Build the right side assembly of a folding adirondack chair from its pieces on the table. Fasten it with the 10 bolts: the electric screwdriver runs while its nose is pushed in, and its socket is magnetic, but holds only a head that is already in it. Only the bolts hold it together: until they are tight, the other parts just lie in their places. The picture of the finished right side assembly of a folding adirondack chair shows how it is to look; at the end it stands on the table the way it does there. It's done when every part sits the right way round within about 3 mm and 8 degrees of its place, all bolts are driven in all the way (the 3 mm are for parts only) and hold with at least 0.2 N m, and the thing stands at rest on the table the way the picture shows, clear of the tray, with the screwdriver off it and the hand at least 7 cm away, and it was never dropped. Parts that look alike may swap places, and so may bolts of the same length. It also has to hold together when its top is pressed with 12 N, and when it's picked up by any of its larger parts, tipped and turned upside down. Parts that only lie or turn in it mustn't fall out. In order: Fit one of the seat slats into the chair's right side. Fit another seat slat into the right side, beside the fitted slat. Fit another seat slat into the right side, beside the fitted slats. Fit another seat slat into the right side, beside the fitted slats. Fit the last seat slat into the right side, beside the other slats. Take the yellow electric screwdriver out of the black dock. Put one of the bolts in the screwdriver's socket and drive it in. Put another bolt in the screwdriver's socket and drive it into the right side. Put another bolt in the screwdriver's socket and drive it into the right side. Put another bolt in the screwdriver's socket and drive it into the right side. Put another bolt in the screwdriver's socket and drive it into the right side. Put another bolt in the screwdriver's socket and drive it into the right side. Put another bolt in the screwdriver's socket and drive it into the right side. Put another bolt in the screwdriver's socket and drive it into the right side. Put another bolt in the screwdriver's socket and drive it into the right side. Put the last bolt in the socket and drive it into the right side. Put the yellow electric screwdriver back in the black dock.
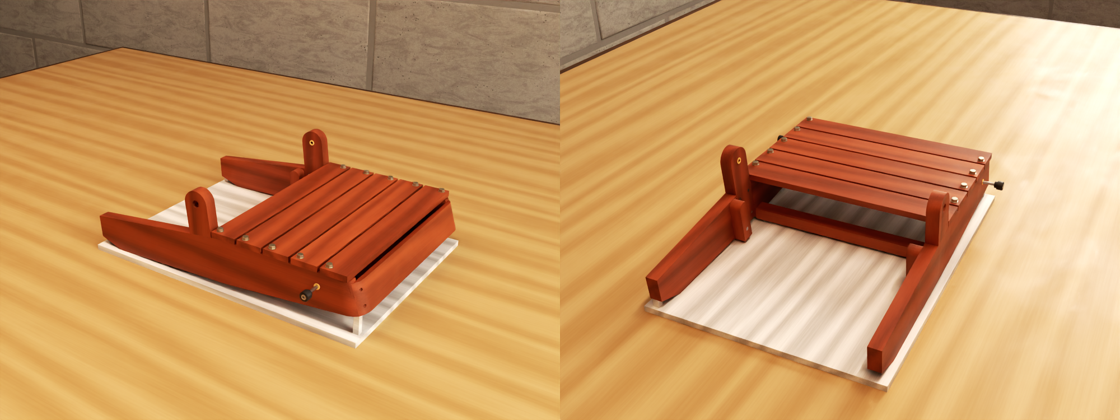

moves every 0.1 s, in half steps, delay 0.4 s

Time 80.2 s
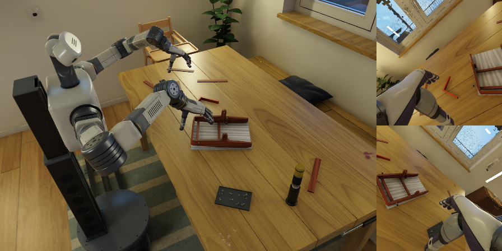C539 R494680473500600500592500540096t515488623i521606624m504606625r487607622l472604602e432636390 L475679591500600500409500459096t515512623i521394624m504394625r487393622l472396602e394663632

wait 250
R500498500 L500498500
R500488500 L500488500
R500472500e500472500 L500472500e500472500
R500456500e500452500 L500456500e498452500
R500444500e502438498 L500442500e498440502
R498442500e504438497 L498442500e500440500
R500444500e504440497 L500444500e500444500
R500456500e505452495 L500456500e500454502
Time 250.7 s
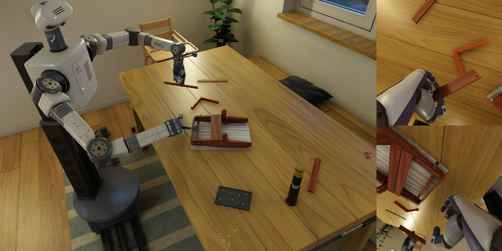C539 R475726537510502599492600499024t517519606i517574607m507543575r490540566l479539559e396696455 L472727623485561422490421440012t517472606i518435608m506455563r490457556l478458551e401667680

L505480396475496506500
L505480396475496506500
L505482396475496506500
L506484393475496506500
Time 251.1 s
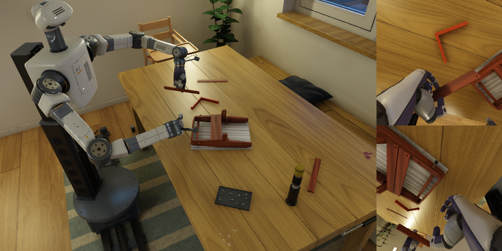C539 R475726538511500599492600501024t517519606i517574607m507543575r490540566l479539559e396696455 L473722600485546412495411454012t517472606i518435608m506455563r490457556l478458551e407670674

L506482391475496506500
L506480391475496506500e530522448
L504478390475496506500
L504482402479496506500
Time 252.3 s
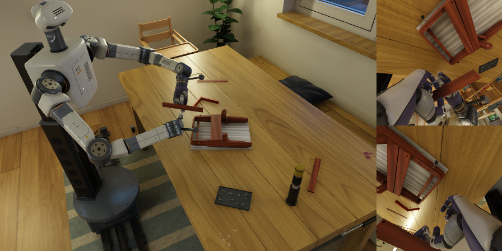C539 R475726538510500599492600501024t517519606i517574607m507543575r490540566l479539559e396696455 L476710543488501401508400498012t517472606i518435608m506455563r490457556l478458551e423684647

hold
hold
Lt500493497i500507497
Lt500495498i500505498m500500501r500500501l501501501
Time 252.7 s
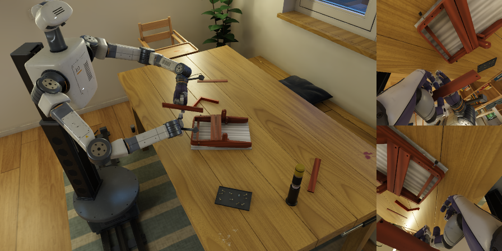C539 R475726538510500599492600501024t517519606i517574607m507543575r490540566l479539559e396696455 L476710542489500401508400499012t517472606i518435608m506455563r490457556l478458551e423684647

Lt500497499i500504499m500500503r500501502l501501502
Lm500501504r500501503l501501503
Lr500501503
Lt500495498i501505498
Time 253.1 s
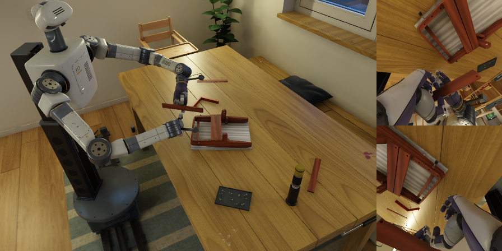C539 R475726538510500599492600501024t517519606i517574607m507543575r490540566l479539559e396696455 L476710542489500401508400499010t518471606i518436607m506455563r490457556l478458551e423684647

hold
Lt500494498i501506497r500500499
Lt501494498i501507497m500500499l500500499
Lt501493498r500500498
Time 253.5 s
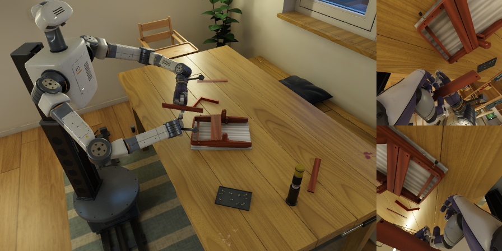C539 R475726538510500599492600501024t517519606i517574607m507543575r490540566l479539559e396696455 L476710542489500401508400499009t518470606i518436608m506456566r490458559l479459554e423684647

Li502508497m500499498r500499498l500500499
Lt501492497i502508496m500499498l500499499
Lt501492497i502509496m500499498r500499498l500499498
Lt500492497m500500498
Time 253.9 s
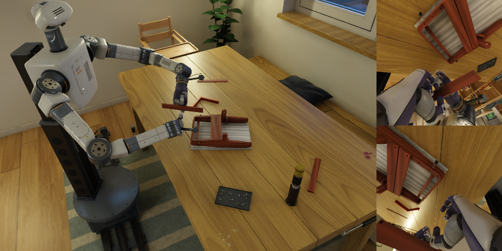C539 R475726538510500599492600501024t517519606i517574607m507543575r490540566l479539559e396696455 L476710542489500401508400499008t517469606i518437608m506456567r490458559l479459554e423684647

Lt500492497
Li501509496
Lt501492497
hold
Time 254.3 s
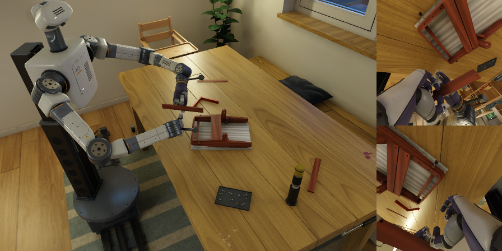C539 R475726538510500599492600501024t517519606i517574607m507543575r490540566l479539559e396696455 L476710542489500401508400499006t518468606i519438608m506455564r490457557l478458552e423684647

hold
Lt500492496i501509495
Lt500496499i501506497
hold
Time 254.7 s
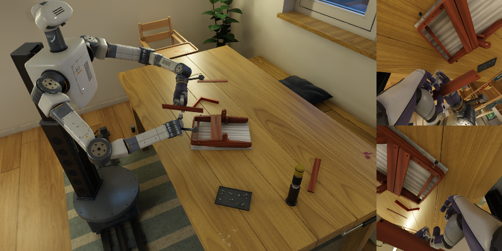C539 R475726538510500599492600501024t517519606i517574607m507543575r490540566l479539559e396696455 L476710542489500401508400499005t518467606i519439608m506455563r490457556l478458551e423684647

Li501505497
Lt500497500i501506497
hold
Lt500496500i501507497
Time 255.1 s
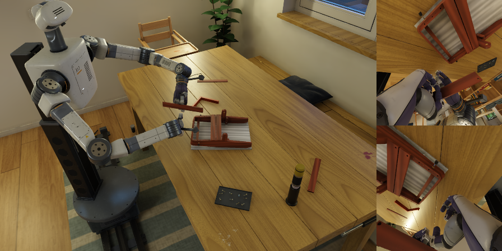C539 R475726538510500599492600501024t517519606i517574607m507543575r490540566l479539559e396696455 L476710542489500401508400499000t519458602i519445606m506455563r490457556l478458551e423684647

Li501507496
Lt500496499
Lt500495498i501508495
hold
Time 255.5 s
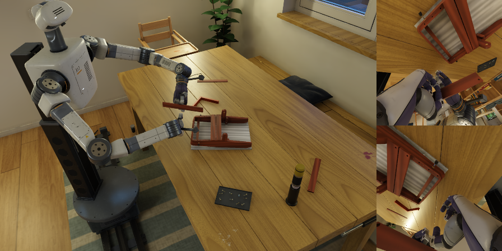C539 R475726538510500599492600501024t517519606i517574607m507543575r490540566l479539559e396696455 L476710542489500401508400499000t519458603i519446607m506455563r490457556l478458551e423684647

hold
Li502508495
hold
hold
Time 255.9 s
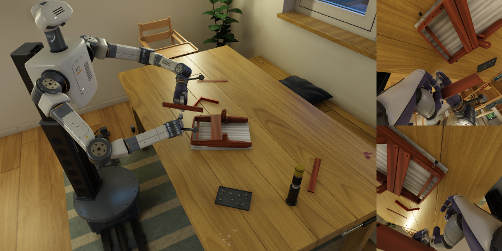C539 R475726538510500599492600501024t517519606i517574607m507543575r490540566l479539559e396696455 L476710542489500401508400499000t518457604i519446608m506455563r490457556l478458551e423684647

hold
Lt500494498
hold
Li500508495
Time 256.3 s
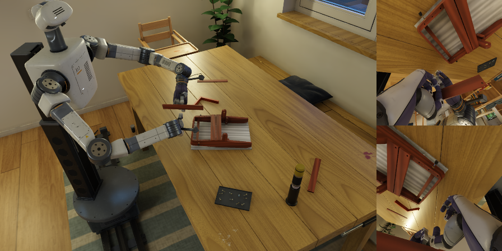C539 R475726538510500599492600501024t517519606i517574607m507543575r490540566l479539559e396696455 L476710542489500401508400499000t518457604i520447608m506455563r490457556l478458551e423684647

hold
L498500500500502500500
L498500500500504498500
L498498502497506494500
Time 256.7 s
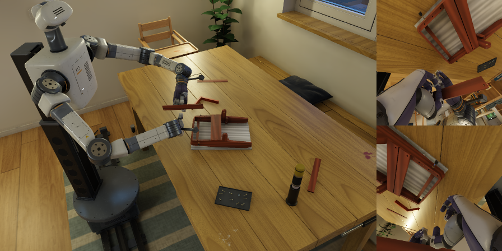C539 R475726538510500599492600501024t517519606i517574607m507543575r490540566l479539559e396696455 L476710542489500401508400499000t518457604i521447608m506455563r490457556l478458551e423684647

L497496505496510489500
L495494507493516485500
L495492509492522479500
L495490509490526475500
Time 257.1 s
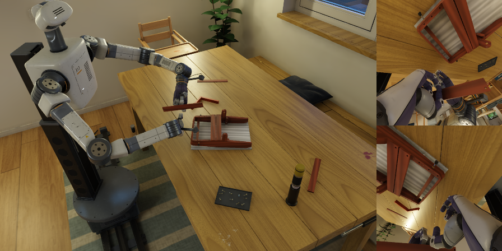C539 R475726538510500599492600501024t517519606i517574607m507543575r490540566l479539559e396696455 L476710542488500401507400499000t518457605i522447608m506455563r490457556l478458551e423684647

L493488509489528473500
L491490508489528473500
L491492510489528473500
L491492510489528473500
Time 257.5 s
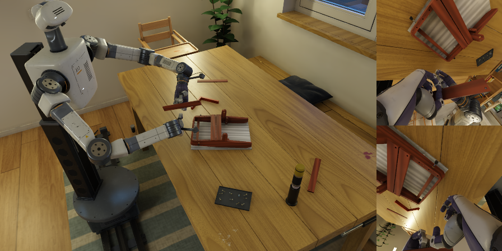C539 R475726538510500599492600501024t517519606i517574607m507543575r490540566l479539559e396696455 L475708544476498403496400503000t518457605i522447608m506455563r490457556l478458551e422685647

L493494509489528473500e505496493
L493494509489528473500
L493496509489528473500
L493498507489528473500
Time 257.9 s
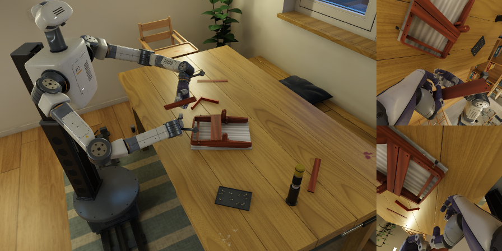C539 R475726538510500599492600501024t517519606i517574607m507543575r490540566l479539559e396696455 L472706546457497410479403513000t518457605i522447608m506455563r490457556l478458551e422686645

L493500505489528473500
L491502508489528473500
L491504508489528473500
L491506508489528473500
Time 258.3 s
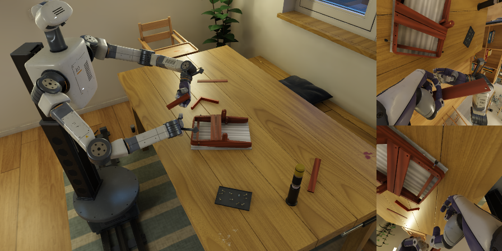C539 R475726538511500599492600501024t517519606i517574607m507543575r490540566l479539559e396696455 L470706548440500420465410525000t518457605i522447608m506455563r490457556l478458551e423686644

L489506506489528473500
L489506508489528471500
L489508508489528471500
L491508510489528473500
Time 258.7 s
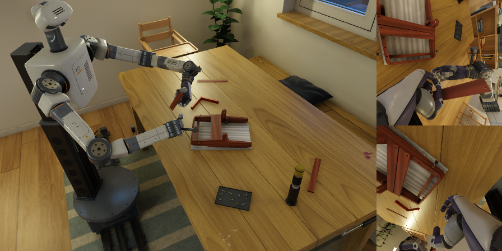C539 R475726538510500599492600501024t517519606i517574607m507543575r490540566l479539559e396696455 L468706550426507433456420540000t518457605i522447608m506455563r490457556l478458551e424687641

L491508508489528473500
L491508508489528473500
L489510508489528473500
L490512510489528473500
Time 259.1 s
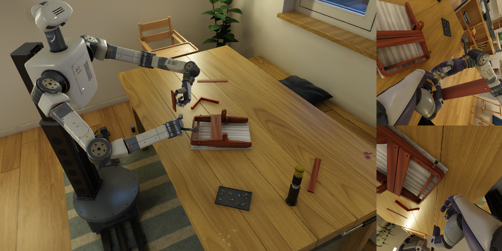C539 R475726538510500599492600501024t517519606i517574607m507543575r490540566l479539559e396696455 L465708552417518447450432554000t518457605i522447608m506455563r490457556l478458551e425687639

L489512508489528473500
L489512508489528473500
L487512506489528473500
L487514508489528473500e502496502
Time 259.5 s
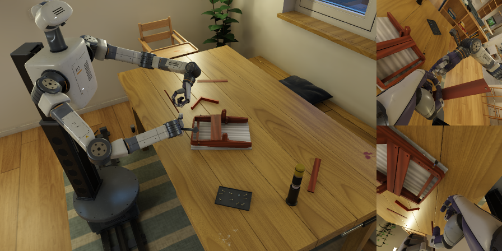C539 R475726538510500599492600501024t517519606i517574607m507543575r490540566l479539559e396696455 L463711554413531462451446568000t518457605i522447608m506455563r490457556l478458551e426687636

L487514508489528473500
L490514510489528473500
L487516508489528473500
L487516508489528473500
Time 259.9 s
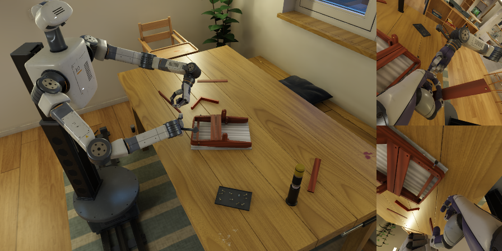C539 R475726538510500599492600501024t517519606i517574607m507543575r490540566l479539559e396696455 L461714556414545476457460581000t518457605i522447608m506455563r490457556l478458551e426687635

L487518508489528471500
L488518510489528471500
L486520511489528473500
L486520511489528473500
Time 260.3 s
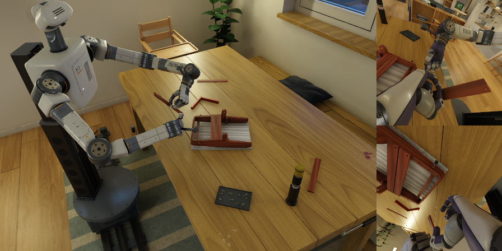C539 R475726538510500599492600501024t517519606i517574607m507543575r490540566l479539559e396696455 L459717558420559489468473591000t518457605i522447608m506455563r490457556l478458551e426687635

L486524511489528473500
L486524511489528473500
L484526511489528473500
L484528511489528473500
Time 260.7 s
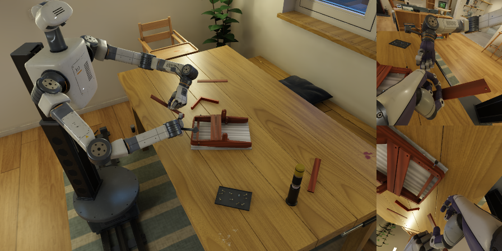C539 R475726538510500599492600501024t517519606i517574607m507543575r490540566l479539559e396696455 L457722561431573498482485597000t518457605i522447608m506455563r490457556l478458551e425689637

L484530511489528473500
L485530509489528473500
L486530511489528473500
L484532511489526473500
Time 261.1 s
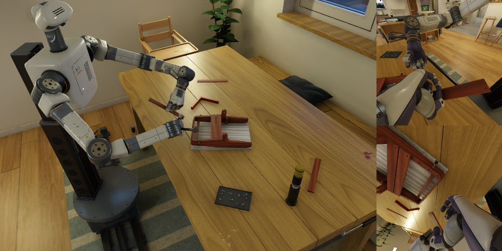C539 R475726538510500599492600501024t517519606i517574607m507543575r490540566l479539559e396696455 L454727563447584504500495600000t518457605i522447608m506455563r490457556l478458551e423691639

L484536513489528473500
L484538511489528473500e483508521
L486540513489528473500
L486542511489526473500
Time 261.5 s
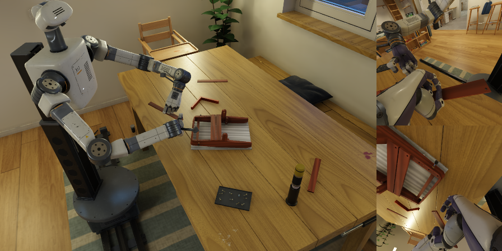C539 R475726538510500599492600501024t517519606i517574607m507543575r490540566l479539559e396696455 L452734565464593507519500598000t518457605i522447608m506455563r490457556l478458551e420693642

L486544513490526475500
L486542511492524479500
L489542508493518483500
L493542505496512489500
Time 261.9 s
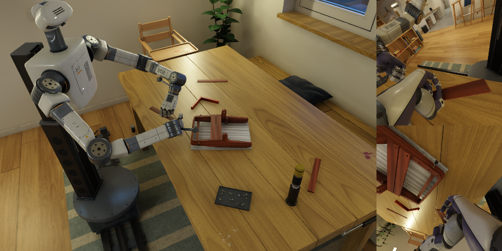C539 R475726538510500599492600501024t517519606i517574607m507543575r490540566l479539559e396696455 L450741568484599505537502593000t518457605i522447608m506455563r490457556l478458551e417695646

L496538503497506492500
L498532500
L498524500
L500514500
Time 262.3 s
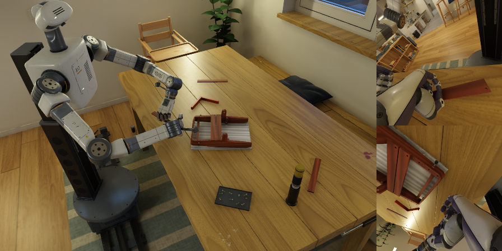C539 R475726538510500599492600501024t517519606i517574607m507543575r490540566l479539559e396696455 L448750569498600501551501586000t518457605i522447608m506455563r490457556l478458551e412698649

L500506498
hold
L500500500
hold
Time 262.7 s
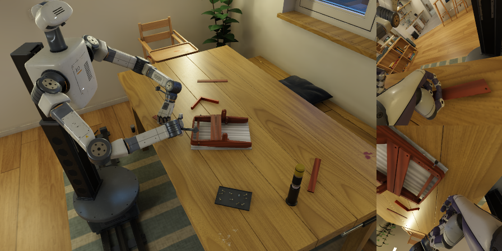C539 R475726538510500599492600501024t517519606i517574607m507543575r490540566l479539559e396696455 L447756570500600500552500585000t518457605i522447608m506455563r490457556l478458551e410701649

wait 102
R498500502500498500500 L500498500
R499502504497496496500 L500494500
R497502507494492491500 L500484500
R493502509494486487500 L500472500
R492502512491480481500 L503462504500496500500
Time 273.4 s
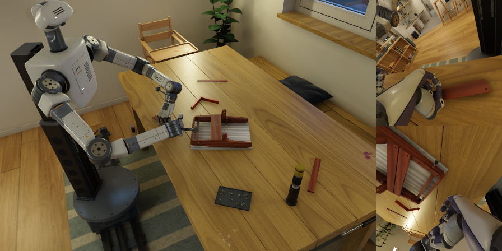C539 R475726538510500599492600501024t517519606i517574607m507543575r490540566l479539559e396696455 L447757569500600500552500585000t518457605i522447608m506455563r490457556l478458551e410701649

R490502514488476478500 L503456508500490500500
R491502516487474474500 L504456513500482500500
R489502516487472474500 L503456520500474500500
R487504516487472474500 L504458524500466500500
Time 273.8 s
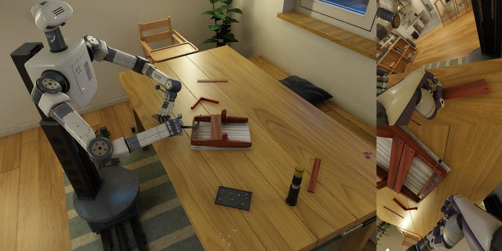C539 R473727539503503600499600497024t517519606i517574607m507543575r490540566l479539559e397696455 L447753569500600500552500585000t518457605i522447608m506455563r490457556l478458551e411700649

R487504518487472474500 L505458528500462500500
R489504518487472474500 L505458530500460500500e478476548
R489502518485472474500 L505458532500460500500
R489502520485472472500 L506458534500458500500
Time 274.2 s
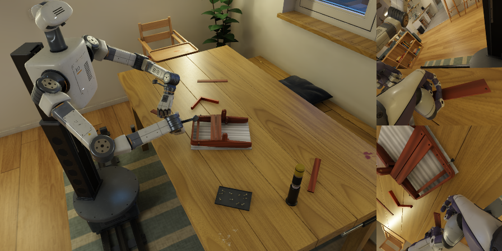C539 R471727542486512598517598490024t517519606i517574607m507543575r490540566l479539559e399695457 L448744573500600500539500592000t518457605i522447608m506455563r490457556l478458551e410697654

R488502522487472472500 L506458534498458500500
R487502520487472474500 L505458532498458500500
R487502518487472474500 L505458532500458500500
R489502518487472474500 L505456532500458500500
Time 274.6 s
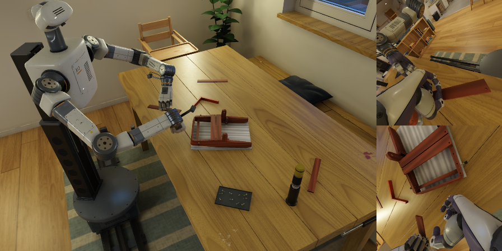C539 R468729545471525592537592487024t517519606i517574607m507543575r490540566l479539559e401693459 L449735578500600500513500599000t518457605i522447608m506455563r490457556l478458551e405693664

R487502518487472474500 L505456532500458500500
R485500519487472474500 L505456530500460500500
R485502519485472472500e511484502 L505458530500460502500
R485504519485472472500 L507458531500458500500
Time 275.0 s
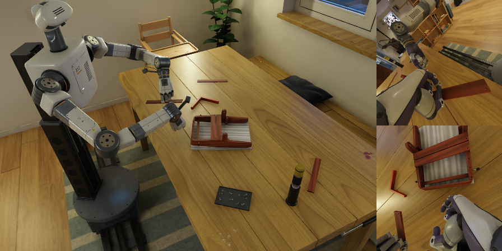C539 R465730549460539583556582488024t517519606i517574607m507543575r490540566l479539559e403692460 L450727585500600500484500599000t518457605i522447608m506455563r490457556l478458551e400688672

R487504520487472474500 L507458531500458500500
R487504520487472474500 L507458531500458500500
R487502520487472474500 L507456531500458500500
R485502519487474474500 L507454531500458500500
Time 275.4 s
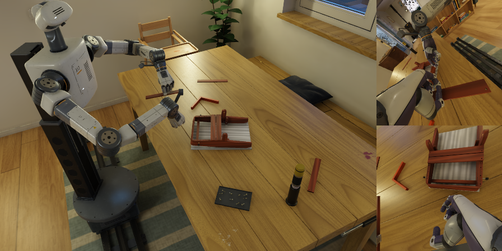C539 R462731552454555570572569494024t517519606i517574607m507543575r490540566l479539559e405690462 L451718591500600500457500590000t518457605i522447608m506455563r490457556l478458551e395683678

R483502519487474474500 L505454530500460500500
R481502519487472474500 L505456530502460502500
R481502519487472474500 L505458530502458502500
R483502519487472474500 L507462527500462500500
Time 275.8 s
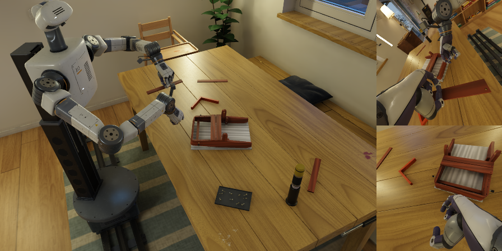C539 R459732556453569555584554504024t517519606i517574607m507543575r490540566l479539559e407688463 L453710597500600500432501573000t518457605i522447608m506455563r490457556l478458551e392678682

R483504519487472472500 L506466523500468500500
R481504521487472472500 L503472518500474500500
R479504522487472474500 L502480512500482500500
R481504521485472474500e512488510 L501490506
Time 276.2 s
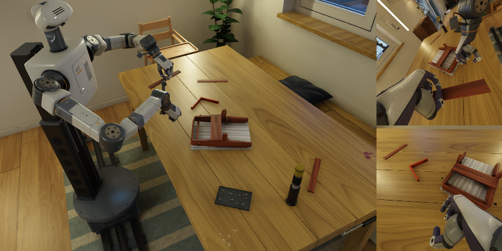C539 R455733559458581540591539516024t517519606i517574607m507543575r490540566l479539559e409687464 L454701603500600500414500551000t518457605i522447608m506455563r490457556l478458551e391674684

R483504519485472474500
R481504519487472474500
R481502519487472474500 L500500500
R479504520487472474500
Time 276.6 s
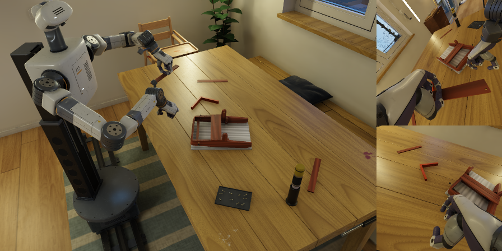C539 R452734562468591525592524531024t517519606i517574607m507543575r490540566l479539559e410686466 L455696607500600499407501537000t518457605i522447608m506455563r490457556l478458551e391672685

R479504520487472474500 L500500500500498500500
R483506517488476476500
R487504516490478479500
R490504512493484483500
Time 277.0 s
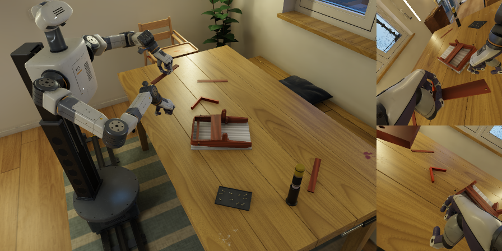C539 R449735566482598511587511547024t517519606i517574607m507543575r490540566l479539559e412684468 L455696607500600500407500537000t518457605i522447608m506455563r490457556l478458551e391672685

R493502507496488489500
R494502503497494494500
hold
hold
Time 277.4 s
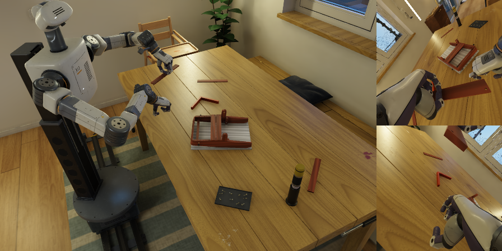C539 R446736569497600502579501561024t517519606i517574607m507543575r490540566l479539559e413683470 L455696607500600500407500536000t518457605i522447608m506455563r490457556l478458551e391672685

hold
hold
hold
hold
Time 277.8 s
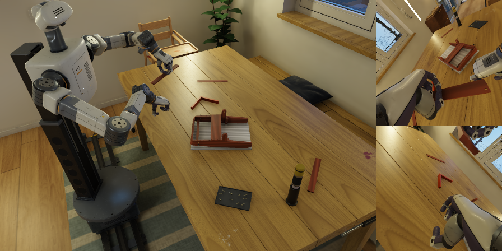C539 R446736569501600500577499564024t517519606i517574607m507543575r490540566l479539559e413684471 L455696607500600500407500536000t518457605i522447608m506455563r490457556l478458551e391672685

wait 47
R498500500
R491500495500502500500
R480500489500506500500
R460500480500512500500e489508484
R440502472500518500500
R421502465500524500500
R414502462500526500500
R419500463498524500500e477524482
